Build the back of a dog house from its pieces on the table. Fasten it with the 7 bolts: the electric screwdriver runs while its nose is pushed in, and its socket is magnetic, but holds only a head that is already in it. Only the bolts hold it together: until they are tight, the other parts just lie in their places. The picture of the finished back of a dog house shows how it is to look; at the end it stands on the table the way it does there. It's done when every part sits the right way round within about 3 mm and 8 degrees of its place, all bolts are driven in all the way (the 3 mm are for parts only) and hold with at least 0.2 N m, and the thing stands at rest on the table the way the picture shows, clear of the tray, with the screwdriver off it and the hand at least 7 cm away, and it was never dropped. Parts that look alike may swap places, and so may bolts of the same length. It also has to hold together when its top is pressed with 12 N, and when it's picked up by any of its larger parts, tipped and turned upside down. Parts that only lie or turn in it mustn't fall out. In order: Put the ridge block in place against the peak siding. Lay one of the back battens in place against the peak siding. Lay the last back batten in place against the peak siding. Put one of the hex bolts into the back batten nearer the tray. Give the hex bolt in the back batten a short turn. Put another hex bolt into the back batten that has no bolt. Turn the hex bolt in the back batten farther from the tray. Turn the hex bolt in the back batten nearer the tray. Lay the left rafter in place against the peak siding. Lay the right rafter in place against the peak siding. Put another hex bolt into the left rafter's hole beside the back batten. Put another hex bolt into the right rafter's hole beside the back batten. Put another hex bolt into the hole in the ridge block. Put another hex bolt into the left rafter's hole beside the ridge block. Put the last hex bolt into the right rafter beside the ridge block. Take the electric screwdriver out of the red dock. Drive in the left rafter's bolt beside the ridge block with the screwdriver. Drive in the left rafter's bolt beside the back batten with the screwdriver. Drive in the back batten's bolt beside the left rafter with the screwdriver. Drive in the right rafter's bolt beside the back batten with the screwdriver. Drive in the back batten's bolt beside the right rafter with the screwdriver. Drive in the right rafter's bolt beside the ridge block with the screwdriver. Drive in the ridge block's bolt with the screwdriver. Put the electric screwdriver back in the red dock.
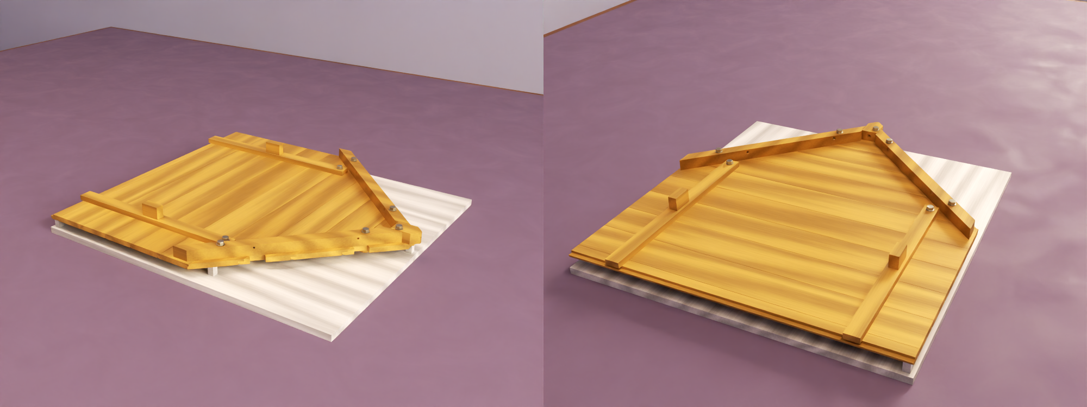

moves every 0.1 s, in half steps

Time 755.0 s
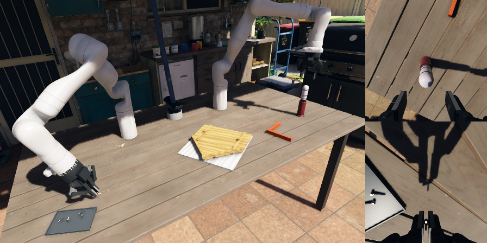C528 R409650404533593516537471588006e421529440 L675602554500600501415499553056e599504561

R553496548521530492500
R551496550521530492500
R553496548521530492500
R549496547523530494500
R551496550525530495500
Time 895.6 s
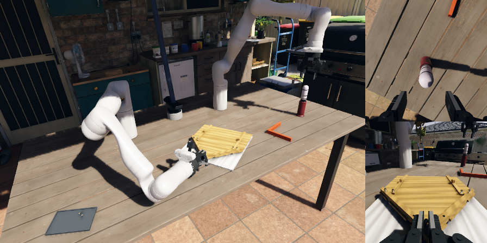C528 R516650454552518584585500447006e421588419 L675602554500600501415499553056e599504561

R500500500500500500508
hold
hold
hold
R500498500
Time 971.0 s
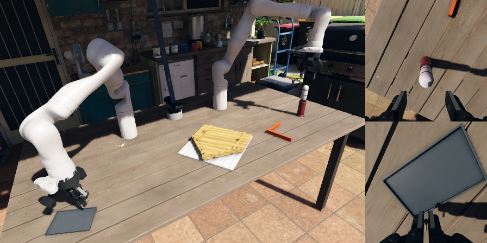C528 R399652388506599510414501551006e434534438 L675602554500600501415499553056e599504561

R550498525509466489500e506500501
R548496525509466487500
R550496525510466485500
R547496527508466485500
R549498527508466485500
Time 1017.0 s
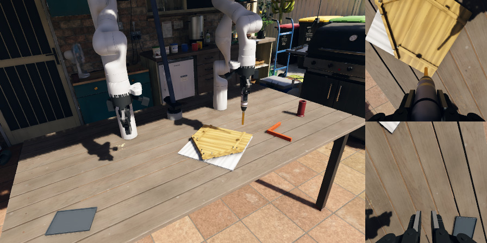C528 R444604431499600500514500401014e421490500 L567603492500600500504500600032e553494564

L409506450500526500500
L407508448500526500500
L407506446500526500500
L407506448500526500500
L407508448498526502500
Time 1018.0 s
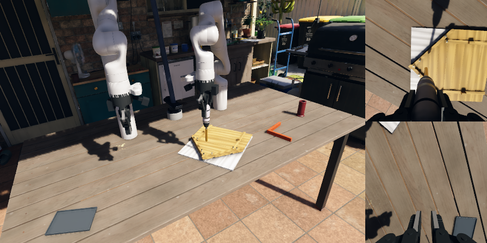C528 R444604431499600500514500401014e421490500 L519607465500600501549499587032e535510540

L470512481498508502500
L487518491
L494516497500502500500
L500514500
L500510500
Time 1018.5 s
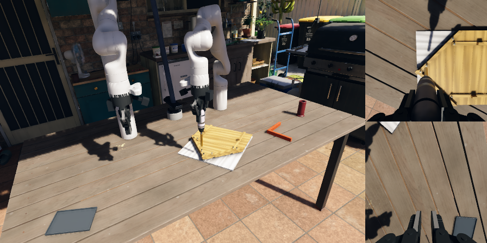C528 R444604431500600500514500401014e421490500 L515611462500600501553500585032e533513536

hold
L502500498
hold
L500498500
hold
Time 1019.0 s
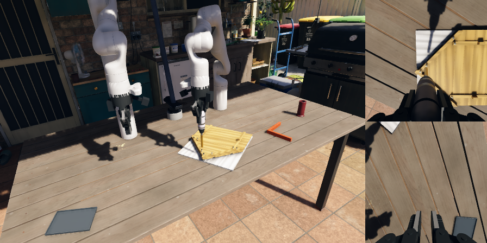C528 R444604431500600500514500401014e421490500 L515612462500600501553500585032e533513536

hold
hold
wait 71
L500500500
L500504502
L500508502
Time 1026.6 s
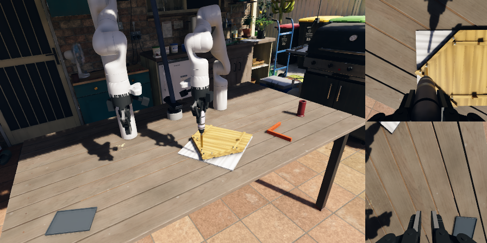C528 R444604431500600500514500401014e421490500 L515612462500600500553500585032e533513536

L498510504
L498510504
L498510504
L500508502
L500506500
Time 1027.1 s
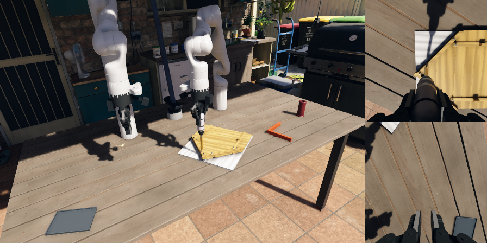C528 R444604431500600500514500401014e421490500 L515615463500600501553500585032e533513536

hold
L500500500
L500500500
L500502500
L500502500
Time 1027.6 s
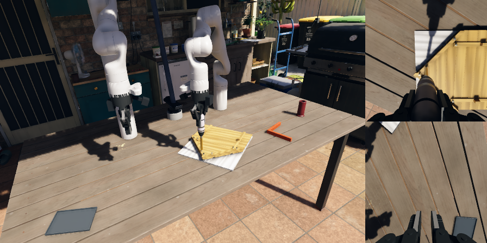C528 R444604431500600500514500401014e421490500 L515616463500600501553499585032e533513536

L500502500
L498504500
hold
L498504498
hold
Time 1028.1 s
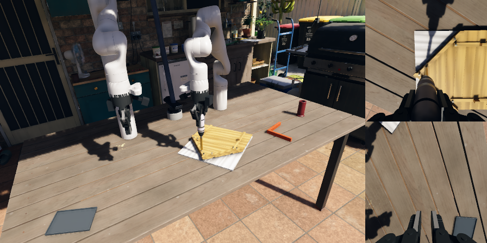C528 R444604431500600500514500401014e421490500 L515616463500600501553499585032e533514536

hold
hold
hold
hold
hold
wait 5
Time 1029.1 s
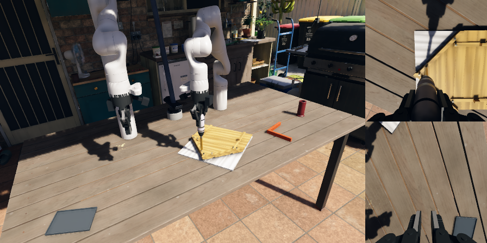C528 R444604431500600500514500401014e421490500 L515616463500600501553499585032e533514535

hold
hold
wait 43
L500508498
L500510498
L500514500
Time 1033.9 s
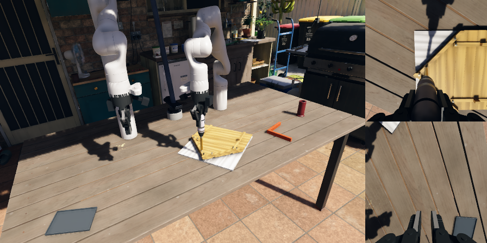C528 R444604431500600500514500401014e421490500 L515617462500600501553499585032e533514535

L498514500
L498514500
L500514500
hold
L500514500
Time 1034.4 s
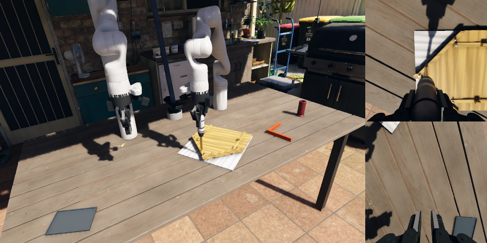C528 R444604431500600500514500401014e421490500 L515617463500600501553499585032e533514535

hold
hold
hold
hold
hold
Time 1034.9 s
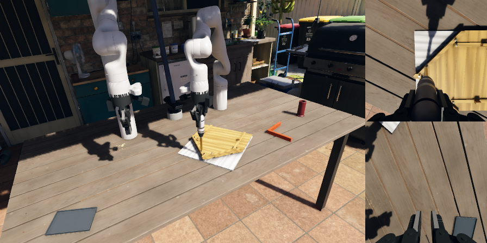C528 R444604431500600500514500401014e421490500 L514617463500600501553499585032e533514535

hold
L500516500
hold
hold
hold
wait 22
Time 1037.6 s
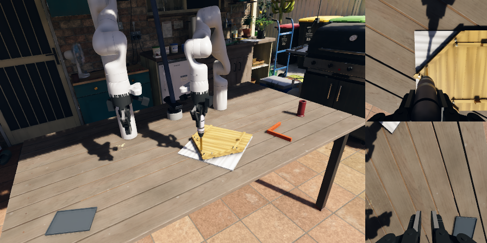C528 R444604431500600500514500401014e421490500 L514617463500600501553499585032e533514535

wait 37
L500514500
L500504500
L500496500
L500488500
L502480502
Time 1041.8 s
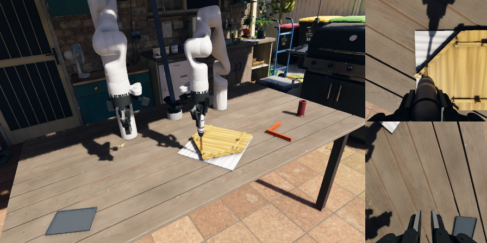C528 R444604431500600500514500401014e421490500 L515616463500600501553499585032e533514536

L502476496
L505482492
L505492494
hold
hold
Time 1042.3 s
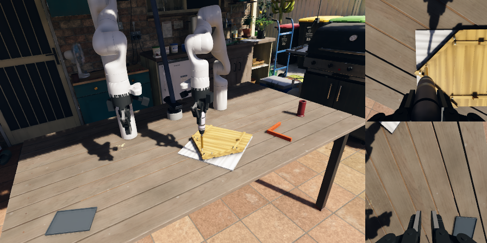C528 R444604431500600500514500401014e421490500 L515613462500600501553499585032e534513536

hold
hold
hold
hold
hold
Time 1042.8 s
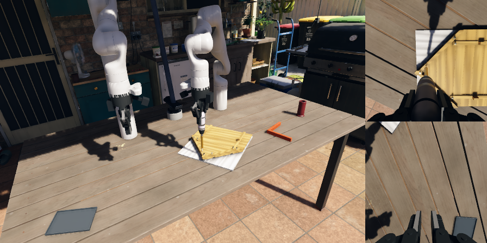C528 R444604431500600500514500401014e421490500 L515613462500600501553500585032e534513536

hold
hold
hold
hold
hold
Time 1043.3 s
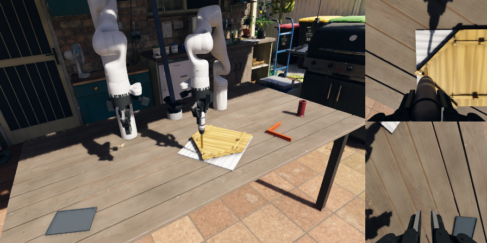C528 R444604431500600500514500401014e421490500 L515613462500600501553500585032e534513536

hold
hold
hold
hold
hold
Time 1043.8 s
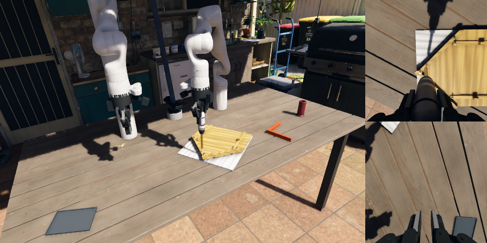C528 R444604431500600500514500401014e421490500 L515613462500600501553500585032e534513536

hold
hold
hold
hold
hold
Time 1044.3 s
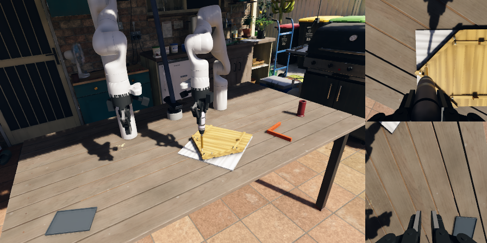C528 R444604431500600500514500401014e421490500 L515613462500600501553500585032e534513536

hold
hold
hold
hold
hold
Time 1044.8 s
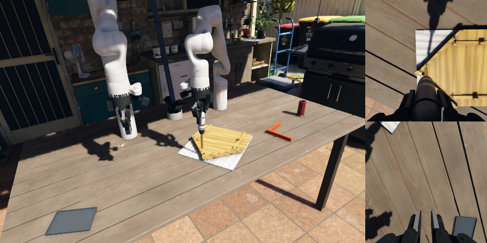C528 R444604431500600500514500401014e421490500 L515613462500600501553500585032e534513536

hold
hold
hold
hold
hold
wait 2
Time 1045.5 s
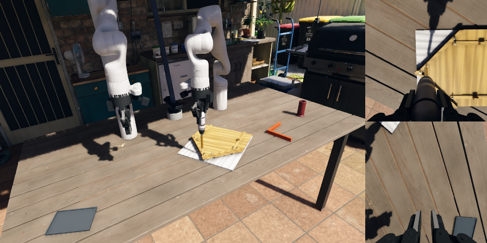C528 R444604431500600500514500401014e421490500 L515613462500600501553500585032e534513536

hold
hold
hold
hold
hold
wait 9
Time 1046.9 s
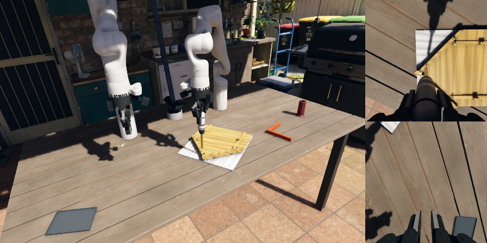C528 R444604431500600500514500401014e421490500 L515613462500600501553500585032e534513536

hold
hold
hold
hold
hold
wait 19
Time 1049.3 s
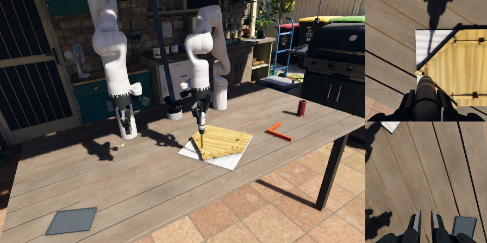C528 R444604431500600500514500401014e421490500 L515613462500600501553500585032e534513536

hold
hold
hold
hold
hold
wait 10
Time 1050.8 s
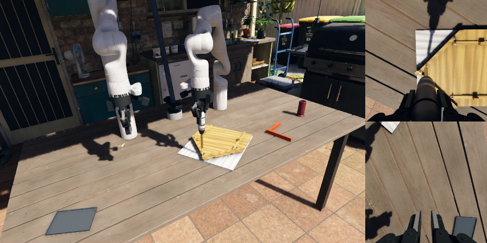C528 R444604431500600500514500401014e421490500 L515613462500600501553500585032e534513536

hold
hold
hold
hold
hold
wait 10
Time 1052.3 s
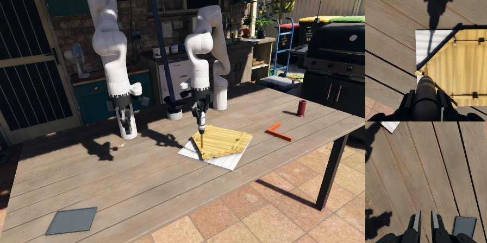C528 R444604431500600500514500401014e421490500 L515613462500600501553500585032e534513536

hold
hold
hold
hold
hold
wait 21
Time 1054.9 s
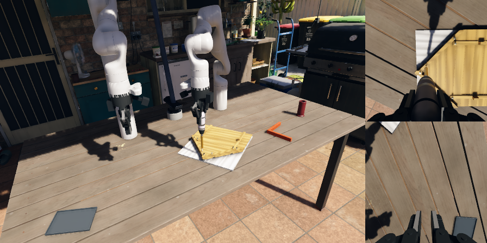C528 R444604431500600500514500401014e421490500 L515613462500600501553500585032e534513536

hold
hold
hold
hold
hold
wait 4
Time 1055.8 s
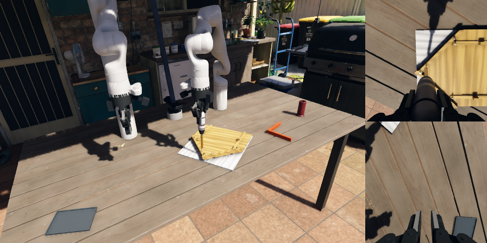C528 R444604431500600500514500401014e421490500 L515613462500600501553500585032e534513536

hold
hold
hold
hold
hold
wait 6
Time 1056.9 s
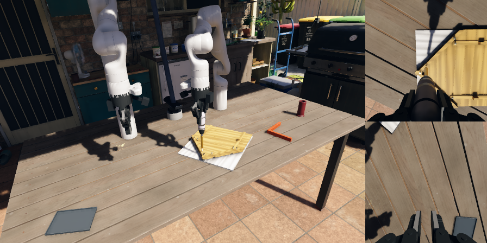C528 R444604431500600500514500401014e421490500 L515613462500600501553500585032e534513536

hold
hold
hold
hold
hold
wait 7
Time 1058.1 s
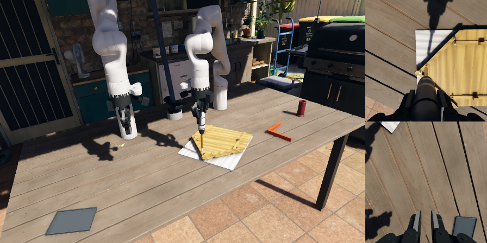C528 R444604431500600500514500401014e421490500 L515613462500600501553500585032e534513536

hold
hold
hold
hold
hold
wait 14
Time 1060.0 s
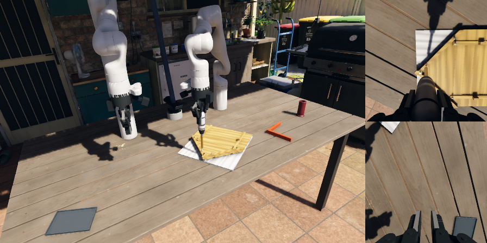C528 R444604431500600500514500401014e421490500 L515613462500600501553500585032e534513536

hold
hold
hold
hold
hold
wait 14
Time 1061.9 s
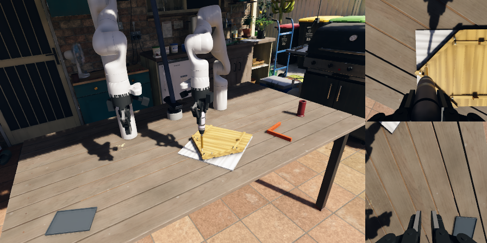C528 R444604431500600500514500401014e421490500 L515613462500600501553500585032e534513536

hold
hold
hold
hold
hold
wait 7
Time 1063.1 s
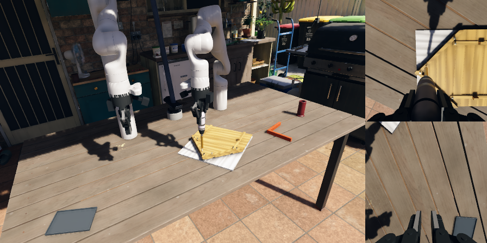C528 R444604431500600500514500401014e421490500 L515613462500600501553500585032e534513536

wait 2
L498498502
L496498502
L496500504
L496500504
L498502502
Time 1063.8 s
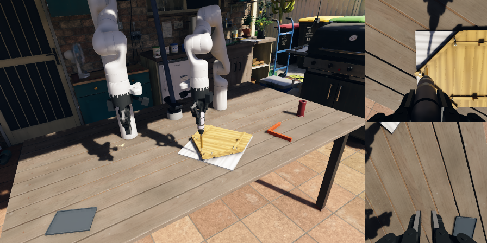C528 R444604431500600500514500401014e421490500 L515613462500600501553500585032e533513536

hold
hold
hold
hold
hold
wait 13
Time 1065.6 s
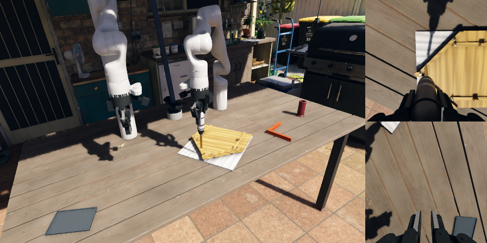C528 R444604431500600500514500401014e421490500 L514614462500600501553500585032e533513536

hold
hold
hold
hold
hold
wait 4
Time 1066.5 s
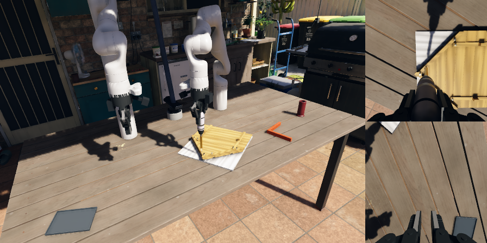C528 R444604431500600500514500401014e421490500 L514614462500600501553500585032e533513536

hold
hold
hold
hold
hold
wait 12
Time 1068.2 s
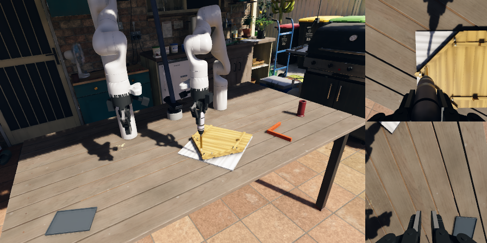C528 R444604431500600500514500401014e421490500 L514614462500600501553500585032e533513536

hold
hold
hold
hold
hold
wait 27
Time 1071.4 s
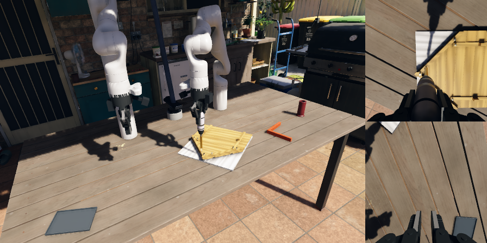C528 R444604431500600500514500401014e421490500 L514614462500600501553500585032e533513536

hold
hold
hold
hold
hold
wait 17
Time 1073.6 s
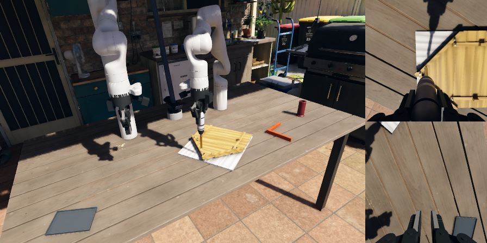C528 R444604431500600500514500401014e421490500 L514614462500600501553500585032e533513536

hold
hold
hold
hold
hold
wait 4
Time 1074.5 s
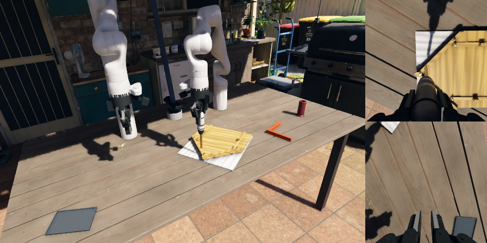C528 R444604431500600500514500401014e421490500 L514614462500600501553500585032e533513536

hold
hold
hold
hold
hold
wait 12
